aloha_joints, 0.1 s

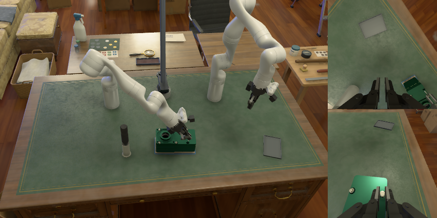R joints -4 51 -54 98 22 27 42, 475 68 140, 1 57 -82, 100 -1 0, 11. L joints -6 13 8 97 -5 74 -32, 421 394 282, -5 -7 -100, 75 -66 1, 10. Camera 1457 -208 1349, -70 10 -71, 12 99 2
[-0.112, 0.219, 0.141, 1.700, -0.091, 1.297, -0.564, 0.12, -0.064, 0.882, -0.950, 1.713, 0.376, 0.476, 0.726, 0.12]

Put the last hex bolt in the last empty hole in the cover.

[-0.097, 0.183, 0.136, 1.714, -0.036, 1.250, -0.549, 0.12, -0.064, 0.882, -0.950, 1.713, 0.376, 0.476, 0.726, 0.01]
